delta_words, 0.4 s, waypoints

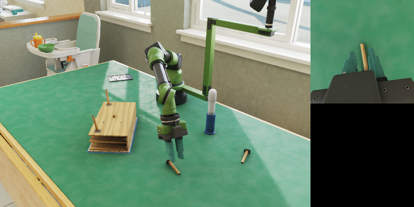R 75 652 947, 16 94 -30, -89 0 -46, 26. Camera 717, 0 42 91, 100 0 0

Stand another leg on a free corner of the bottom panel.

R right 4 down 47 near 7 tipaway 0
